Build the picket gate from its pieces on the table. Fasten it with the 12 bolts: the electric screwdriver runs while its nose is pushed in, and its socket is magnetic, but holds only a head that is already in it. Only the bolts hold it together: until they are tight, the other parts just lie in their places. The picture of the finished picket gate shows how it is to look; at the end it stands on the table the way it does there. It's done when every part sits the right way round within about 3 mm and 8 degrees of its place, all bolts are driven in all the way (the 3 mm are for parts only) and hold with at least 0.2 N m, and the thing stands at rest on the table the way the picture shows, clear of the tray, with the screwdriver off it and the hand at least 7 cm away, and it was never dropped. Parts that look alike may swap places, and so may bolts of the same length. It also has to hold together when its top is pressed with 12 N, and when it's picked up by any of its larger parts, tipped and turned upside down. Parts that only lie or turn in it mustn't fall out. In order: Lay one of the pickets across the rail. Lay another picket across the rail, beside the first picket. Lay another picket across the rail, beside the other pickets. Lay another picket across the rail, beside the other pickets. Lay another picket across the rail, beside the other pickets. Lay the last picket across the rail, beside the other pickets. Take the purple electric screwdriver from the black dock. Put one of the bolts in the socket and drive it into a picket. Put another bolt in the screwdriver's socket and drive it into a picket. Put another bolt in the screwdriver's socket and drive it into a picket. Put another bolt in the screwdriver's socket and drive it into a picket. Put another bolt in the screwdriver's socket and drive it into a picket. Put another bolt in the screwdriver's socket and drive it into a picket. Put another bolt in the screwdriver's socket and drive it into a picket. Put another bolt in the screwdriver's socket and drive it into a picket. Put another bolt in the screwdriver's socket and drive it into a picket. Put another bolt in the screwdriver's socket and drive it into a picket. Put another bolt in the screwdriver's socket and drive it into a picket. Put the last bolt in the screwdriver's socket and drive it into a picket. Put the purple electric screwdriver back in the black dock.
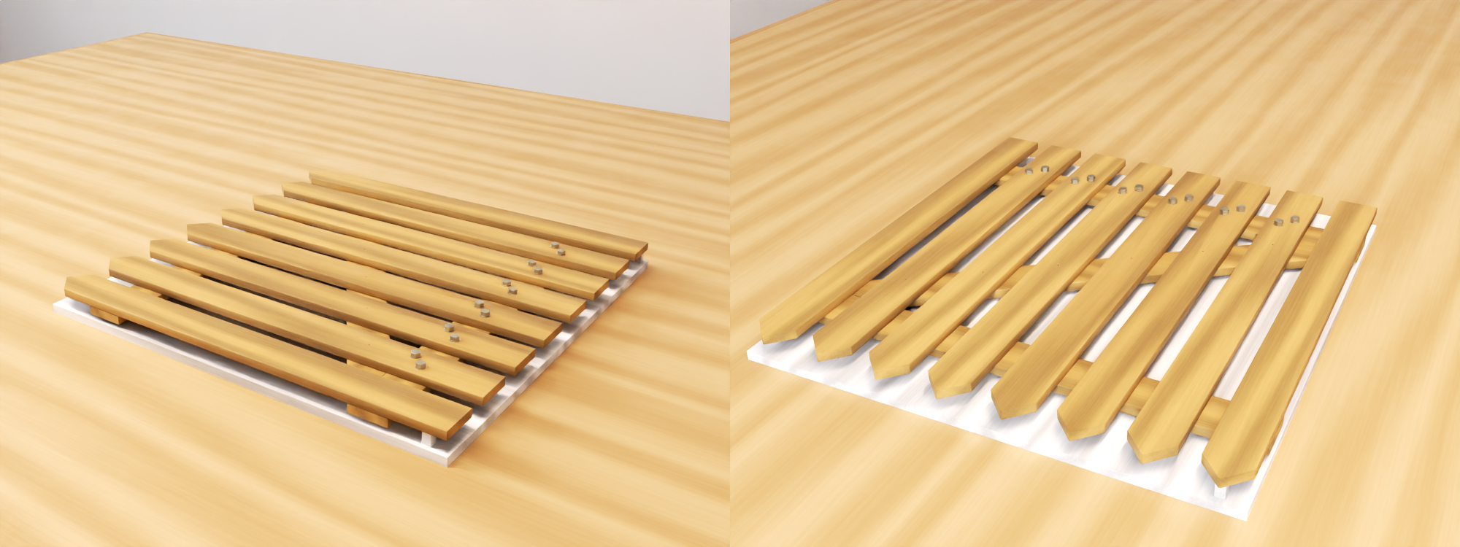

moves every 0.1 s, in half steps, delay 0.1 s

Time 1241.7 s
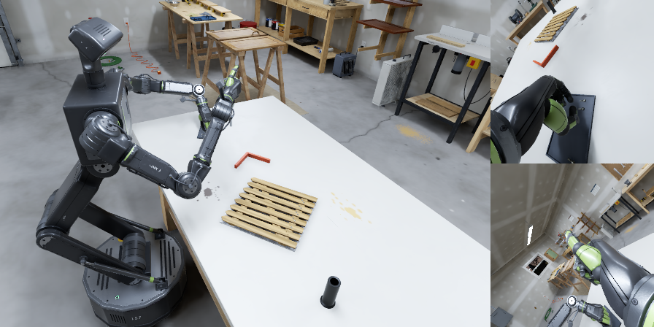C536 R483626572451489586587484547000t566594579i522535564m505532558r488529553l473535568e456686468 L454730635497600494446503584001t517465606i519441608m507456574r490460566l479461560e373670645

R499498494
hold
hold
hold
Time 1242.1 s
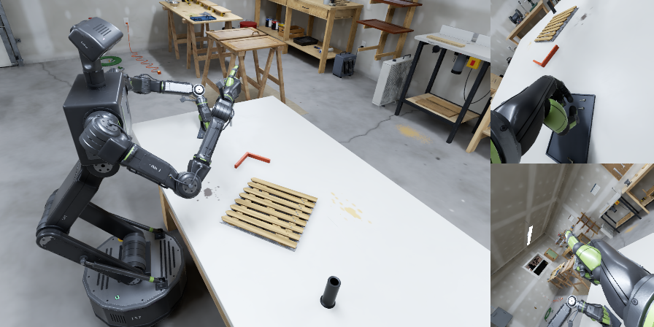C536 R483626572451489586587484547000t566594579i522535564m505532558r488529553l473535568e456686468 L454730635497600494446503584001t517465606i519441608m507456574r490460566l479461560e373670645

hold
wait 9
L498500499
L496504499
L494508501501500498500
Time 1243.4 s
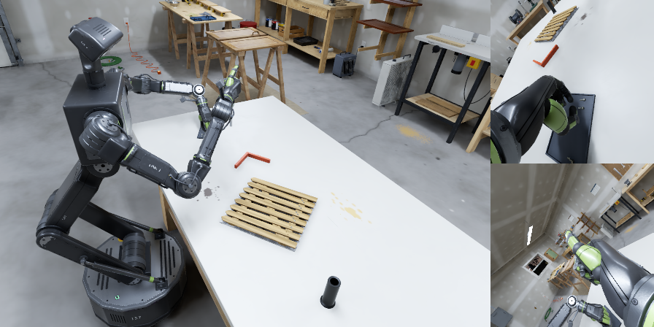C536 R483626572451489587587484547000t566594579i522535564m505532558r488529553l473535568e456686468 L454731636497600494446504584001t517465606i519441608m507456574r490460566l479461560e373670645

L494508501
L497508500
L498506499
hold
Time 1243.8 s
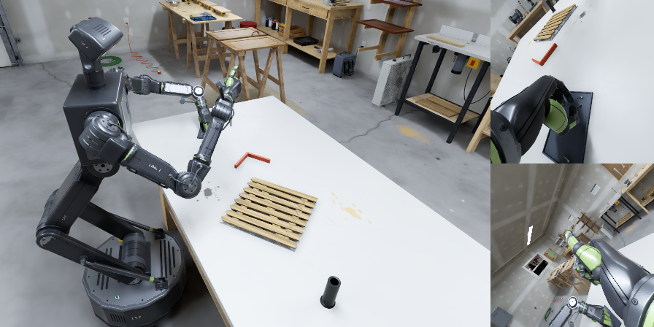C536 R483626572451489587587484547000t566594579i522535564m505532558r488529553l473535568e456686468 L453733636498600494446504584001t517465606i519441608m507456574r490460566l479461560e373671645

L498500496
L498500496
L497500497
L498500499
